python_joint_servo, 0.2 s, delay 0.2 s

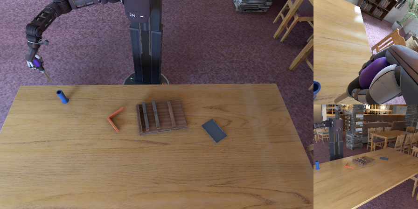R joints 78 66 -75 64 75 -55 24, 581 -484 309, 3 9 -100, 93 -37 -1, 22, tips 14 21 104, 19 55 105, 5 57 104, -9 36 47, -18 35 43. Torso joints 762. Base. Camera 1221 345 1180, -52 -9 -85, -21 98 2
arm.servo_j([1.354, 1.145, -1.317, 1.111, 1.311, -0.956, 0.421])
arm.gripper.move(0.022)
arm.move_thumb(0.014, 0.021, 0.104)
arm.move_index(0.019, 0.055, 0.105)
arm.move_middle(0.005, 0.057, 0.104)
arm.move_ring(-0.009, 0.036, 0.047)
arm.move_little(-0.018, 0.035, 0.043)
torso.move(0.762)
base.move(0.000, 0.000, 0.000)

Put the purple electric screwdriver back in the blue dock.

arm.servo_j([1.340, 1.026, -1.330, 1.074, 1.212, -0.935, 0.568])
arm.gripper.move(0.008)
arm.move_thumb(0.014, 0.037, 0.099)
arm.move_index(0.019, 0.051, 0.104)
arm.move_middle(0.005, 0.048, 0.100)
arm.move_ring(-0.009, 0.035, 0.047)
arm.move_little(-0.018, 0.034, 0.043)
